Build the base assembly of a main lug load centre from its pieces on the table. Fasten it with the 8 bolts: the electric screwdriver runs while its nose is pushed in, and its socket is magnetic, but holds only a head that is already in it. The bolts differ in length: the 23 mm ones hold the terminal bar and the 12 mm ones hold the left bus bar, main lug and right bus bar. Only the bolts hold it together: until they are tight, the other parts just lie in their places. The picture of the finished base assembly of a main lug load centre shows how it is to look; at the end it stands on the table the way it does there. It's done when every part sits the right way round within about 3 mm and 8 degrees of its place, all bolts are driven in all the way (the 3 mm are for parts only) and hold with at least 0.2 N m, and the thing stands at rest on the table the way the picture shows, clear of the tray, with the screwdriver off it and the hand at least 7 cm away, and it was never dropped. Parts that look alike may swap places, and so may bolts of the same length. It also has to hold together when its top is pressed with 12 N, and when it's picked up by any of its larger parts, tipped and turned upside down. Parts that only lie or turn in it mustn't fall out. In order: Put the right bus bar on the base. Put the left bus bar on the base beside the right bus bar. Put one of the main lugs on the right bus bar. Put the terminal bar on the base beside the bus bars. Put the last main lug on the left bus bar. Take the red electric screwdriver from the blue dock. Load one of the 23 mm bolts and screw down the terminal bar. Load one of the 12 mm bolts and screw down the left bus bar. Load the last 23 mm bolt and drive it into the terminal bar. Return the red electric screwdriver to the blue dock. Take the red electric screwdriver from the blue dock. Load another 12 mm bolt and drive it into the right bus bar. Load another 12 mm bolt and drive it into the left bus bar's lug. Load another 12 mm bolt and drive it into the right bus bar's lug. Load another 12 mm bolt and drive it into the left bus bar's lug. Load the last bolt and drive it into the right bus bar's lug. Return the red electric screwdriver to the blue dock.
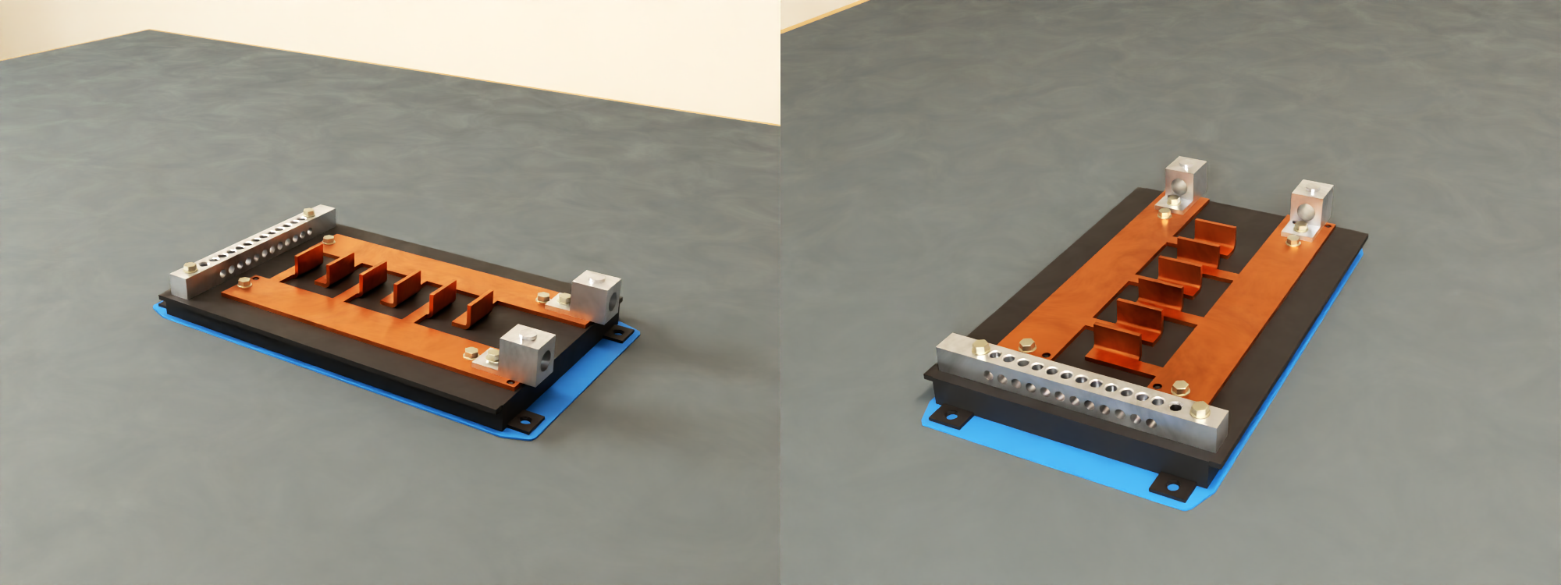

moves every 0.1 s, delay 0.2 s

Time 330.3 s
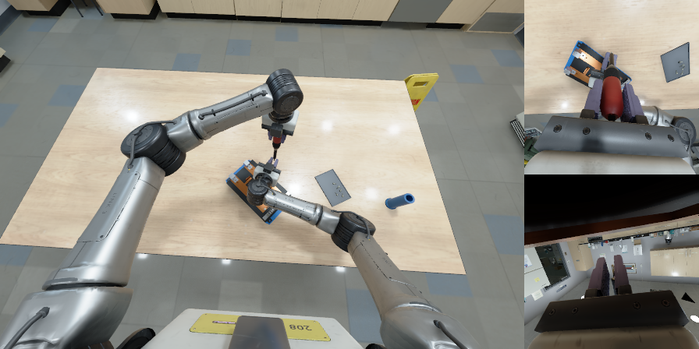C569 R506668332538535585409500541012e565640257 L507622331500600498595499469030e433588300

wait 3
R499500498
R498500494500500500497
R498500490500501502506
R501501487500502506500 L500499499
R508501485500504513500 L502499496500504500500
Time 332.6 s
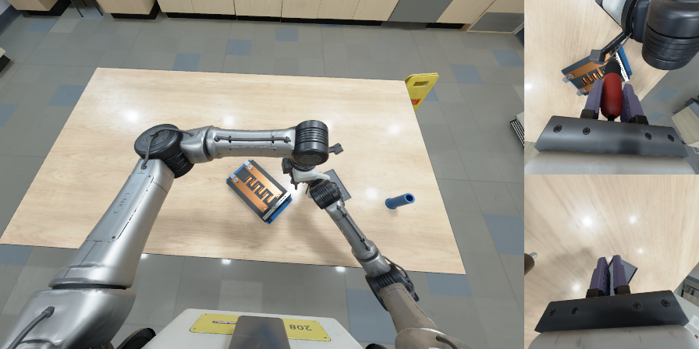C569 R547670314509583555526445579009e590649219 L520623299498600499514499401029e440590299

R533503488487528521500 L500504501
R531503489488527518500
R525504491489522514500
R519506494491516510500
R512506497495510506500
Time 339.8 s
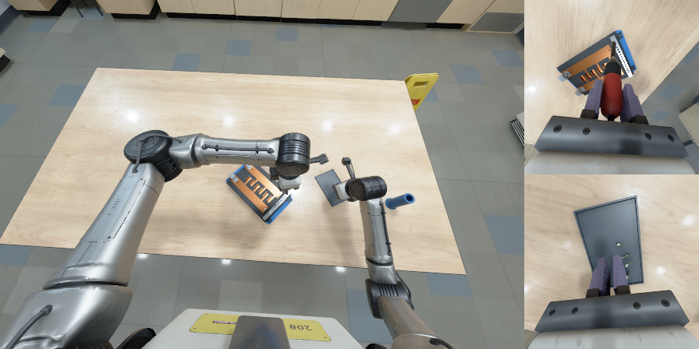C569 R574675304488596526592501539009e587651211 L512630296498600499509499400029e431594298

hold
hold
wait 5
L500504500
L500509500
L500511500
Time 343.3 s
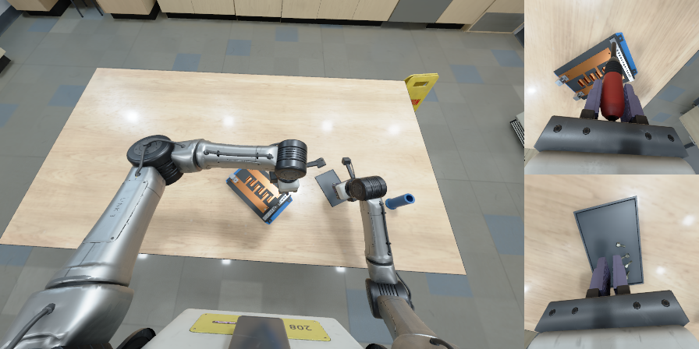C569 R574675305488596526592501539009e587651211 L512636296499600500509500400030e430597297

hold
hold
hold
L499506499
hold
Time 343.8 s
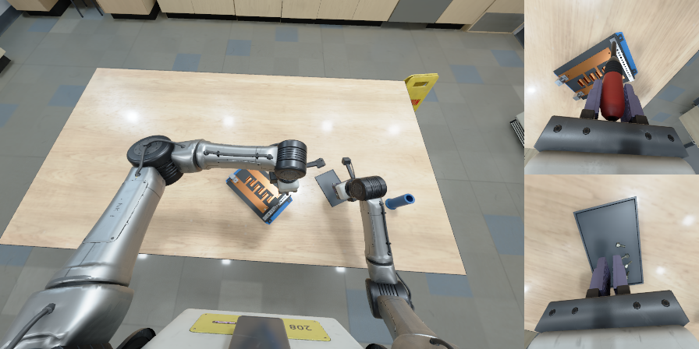C569 R574675305488596526592501539009e587651211 L512636296499600500509500400030e430597297

hold
hold
L499506498
hold
hold
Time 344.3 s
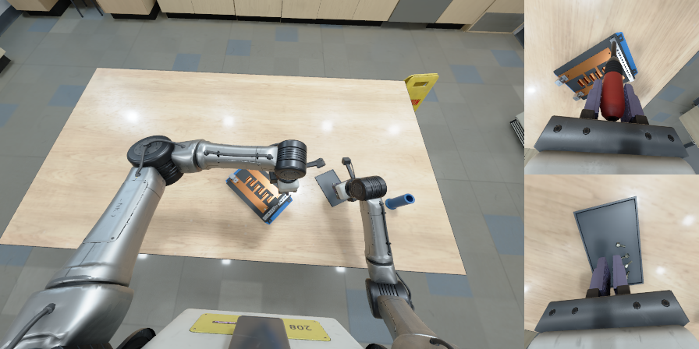C569 R574675305488596526592501539009e587651211 L512636296499600500509500400030e430597297

hold
hold
L500506499
hold
hold
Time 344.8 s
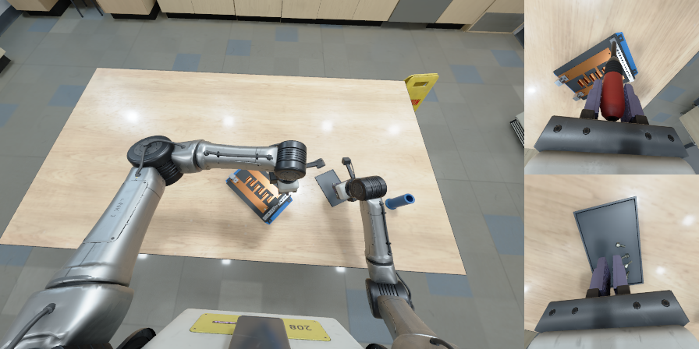C569 R574675305488596526592501539009e587651211 L512637296499600500509500400030e430597297

hold
L499505498
hold
Le503534486
hold
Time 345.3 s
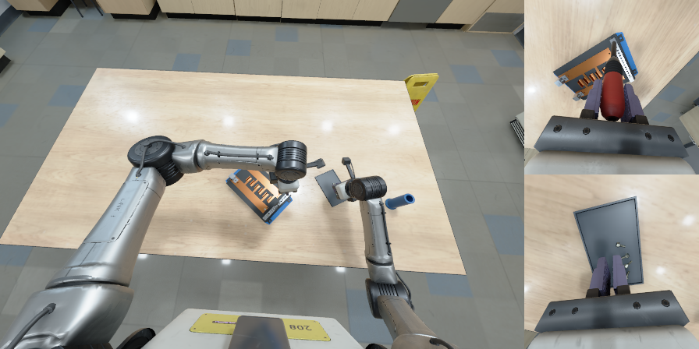C569 R574675305488596526592501539009e587651211 L512637296499600500509500400030e431598297

hold
Le500497501
L500503499e499493503
L500502499e499491504
L500501499
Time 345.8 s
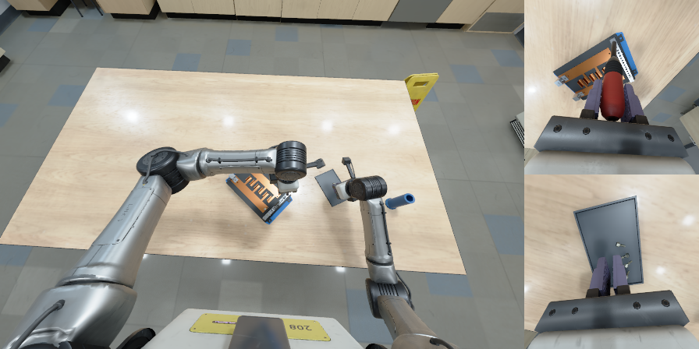C569 R574675305488596526592501539009e587651211 L512637296499600500509500400030e431605294

L500500500
L500500500
L500500500
L500500500
hold
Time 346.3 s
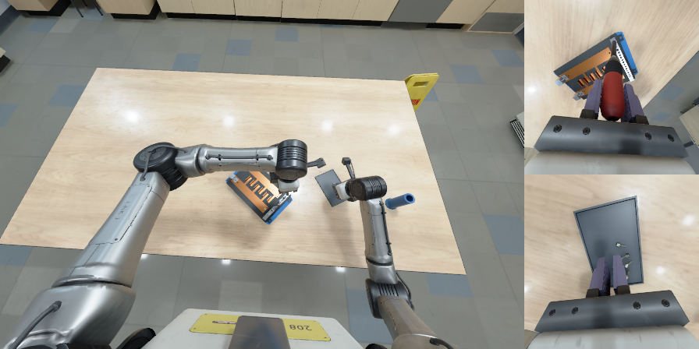C569 R574675305488596526592501539009e587651211 L512636296498600499509500400030e431602295

hold
hold
hold
hold
hold
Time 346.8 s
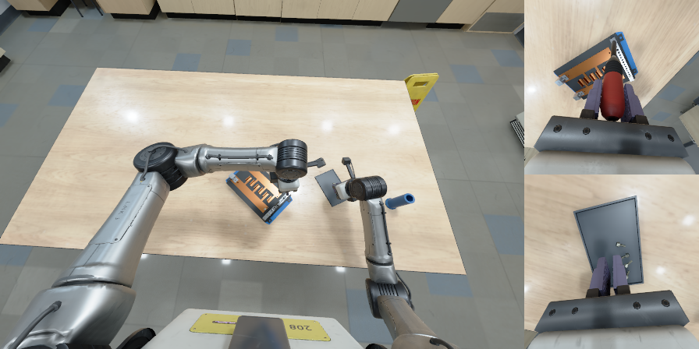C569 R574675305488596526592501539009e587651211 L512636296498600499509500400030e431602295

hold
hold
hold
hold
hold
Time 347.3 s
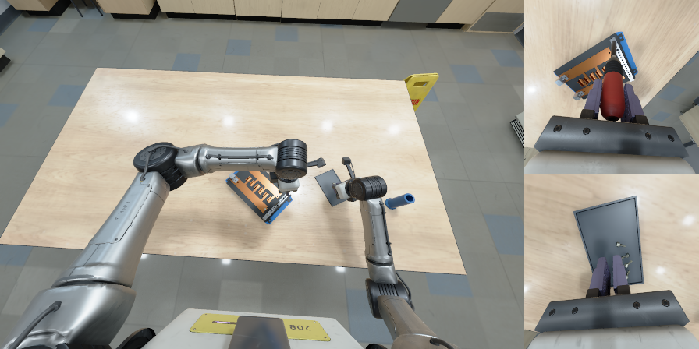C569 R574675305488596526592501539009e587651211 L512636296498600499509500400030e431602295

hold
hold
hold
hold
hold
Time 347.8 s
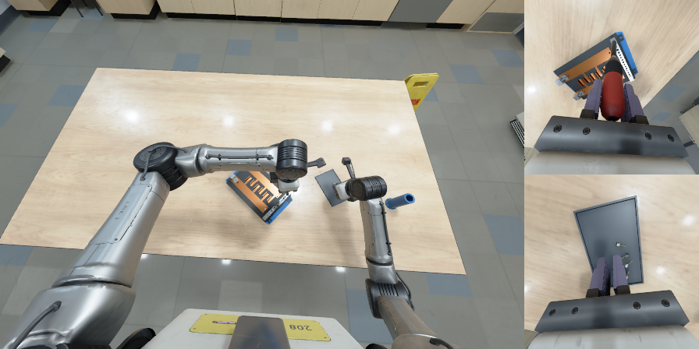C569 R574675305488596526592501539009e587651211 L512636296498600499509500400030e431602295

hold
hold
hold
hold
hold
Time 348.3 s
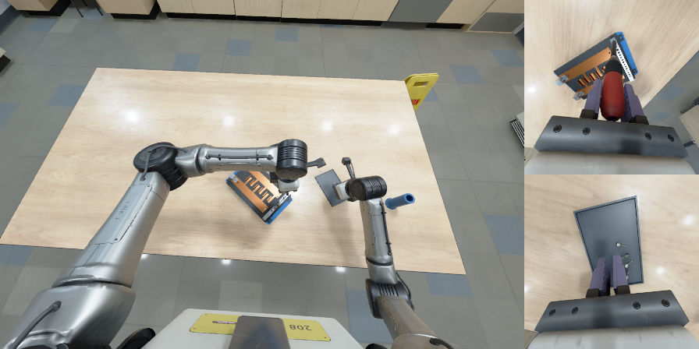C569 R574675305488596526592501539009e587651211 L512636296498600499509500400030e431602295

hold
hold
hold
hold
hold
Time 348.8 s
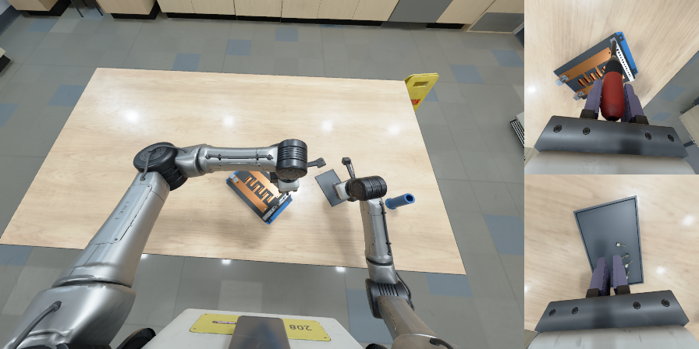C569 R574675305488596526592501539009e587651211 L512636296498600499509500400030e431602295

hold
hold
hold
hold
hold
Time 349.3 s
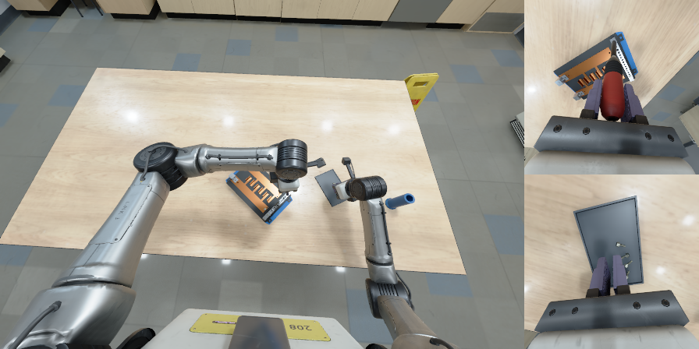C569 R574675305488596526592501539009e587651211 L512636296498600499509500400030e431602295

hold
hold
hold
hold
hold
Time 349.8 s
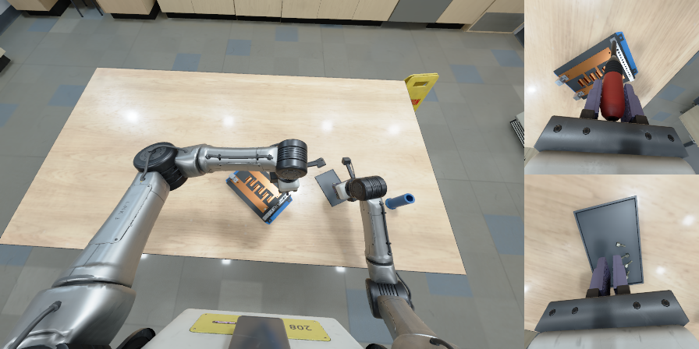C569 R574675305488596526592501539009e587651211 L512636296498600499509500400030e431602295

hold
hold
hold
hold
hold
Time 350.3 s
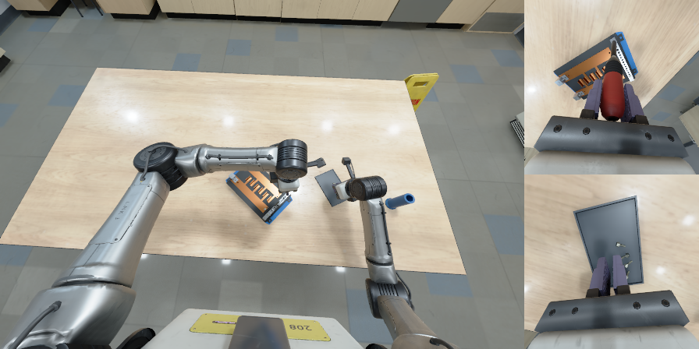C569 R574675305488596526592501539009e587651211 L512636296498600499509500400030e431602295

hold
hold
hold
hold
hold
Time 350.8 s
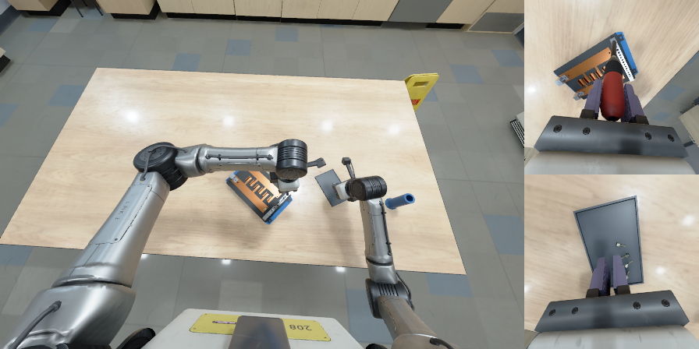C569 R574675305488596526592501539009e587651211 L512636296498600499509500400030e431602295

hold
hold
hold
hold
hold
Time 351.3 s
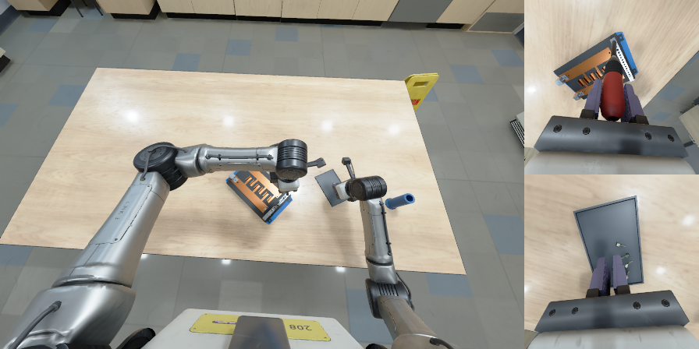C569 R574675305488596526592501539009e587651211 L512636296498600499509500400030e431602295

hold
hold
hold
hold
hold
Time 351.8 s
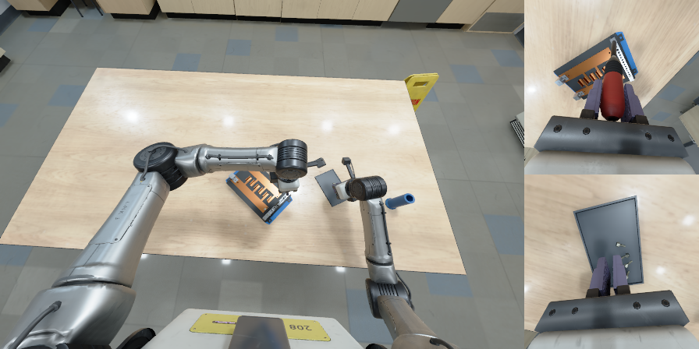C569 R574675305488596526592501539009e587651211 L512636296498600499509500400030e431602295

hold
hold
hold
hold
hold
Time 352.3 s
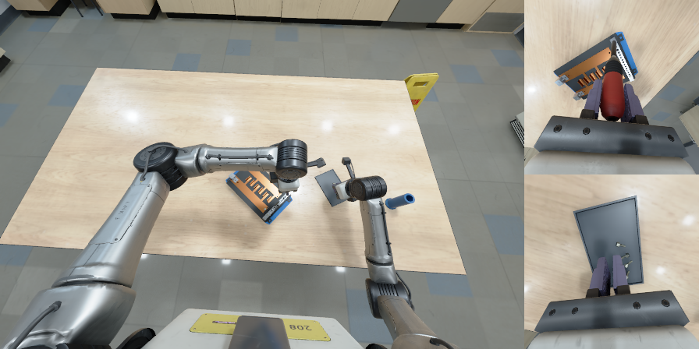C569 R574675305488596526592501539009e587651211 L512636296498600499509500400030e431602295

hold
hold
hold
hold
hold
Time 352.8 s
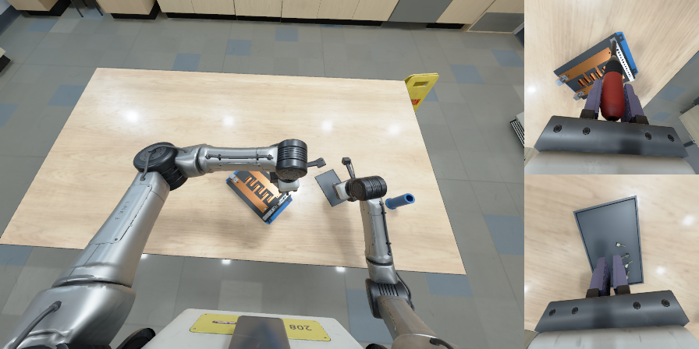C569 R574675305488596526592501539009e587651211 L512636296498600499509500400030e431602295

hold
hold
hold
hold
hold
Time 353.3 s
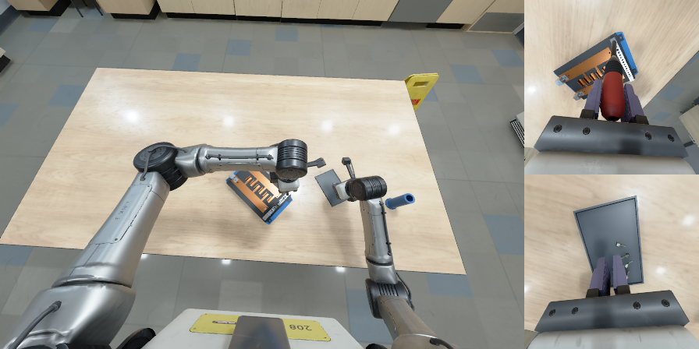C569 R574675305488596526592501539009e587651211 L512636296498600499509500400030e431602295

hold
hold
hold
hold
hold
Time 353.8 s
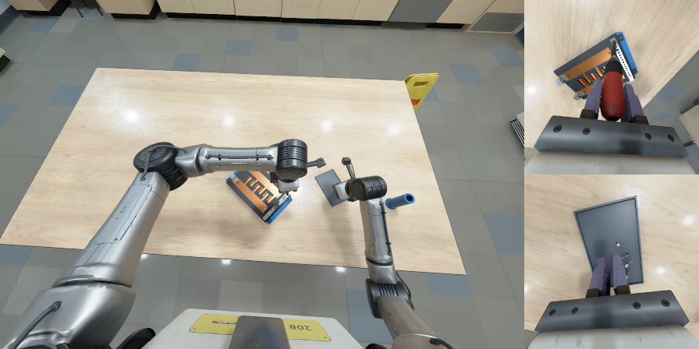C569 R574675305488596526592501539009e587651211 L512636296498600499509500400030e431602295

hold
hold
hold
hold
hold
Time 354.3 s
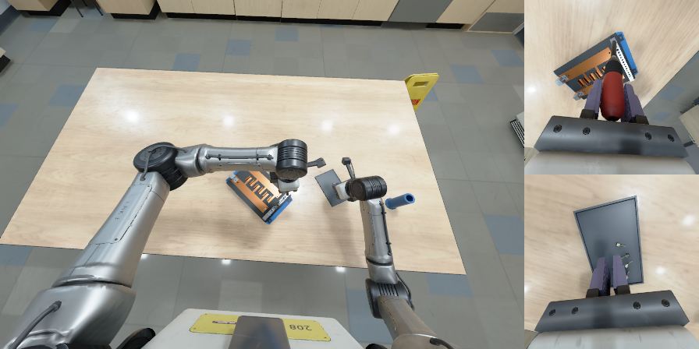C569 R574675305488596526592501539009e587651211 L512636296498600499509500400030e431602295

hold
hold
hold
hold
hold
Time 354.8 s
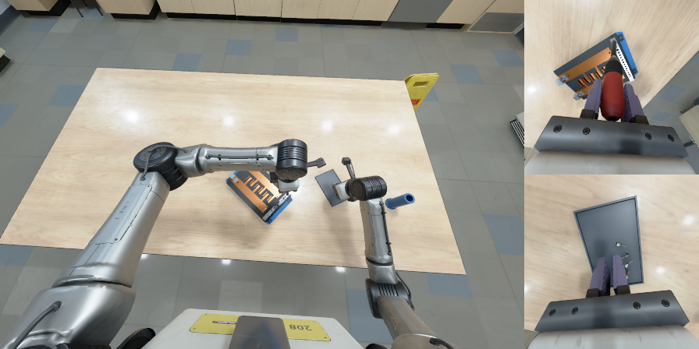C569 R574675305488596526592501539009e587651211 L512636296498600499509500400030e431602295

hold
hold
hold
hold
hold
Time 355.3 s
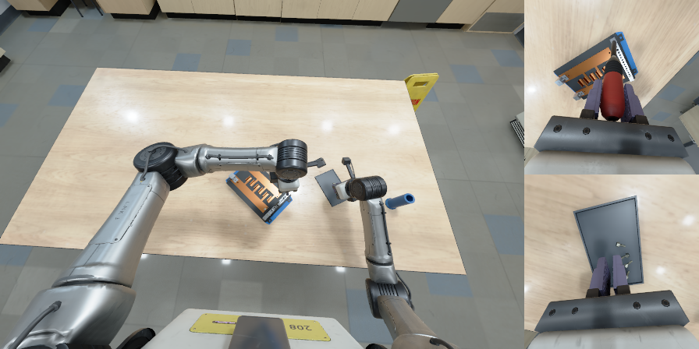C569 R574675305488596526592501539009e587651211 L512636296498600499509500400030e431602295

hold
hold
hold
hold
hold
